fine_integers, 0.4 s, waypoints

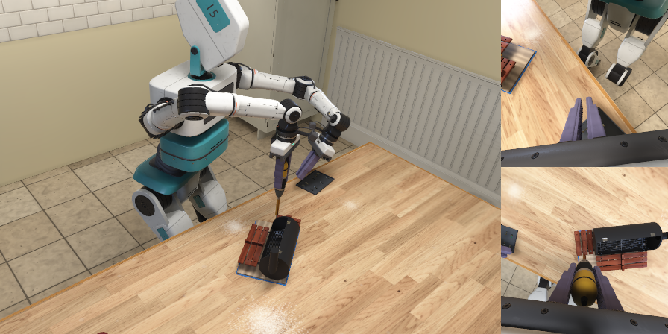R 471 -133 211, 0 0 -100, 0 -100 0, 36. L 446 129 77, -36 -34 -87, -68 73 0, 9. Base. Camera 935 -1310 1094, -37 75 -55, 88 48 6
47076,-13280,21058,31367,-20,-34,3603,44565,12945,7663,9705,-24628,2627,936,0,0,0

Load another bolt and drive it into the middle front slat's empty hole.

47052,-13274,21204,31373,-34,-12,2603,45659,16951,6503,6288,-28540,733,968,1,1,3
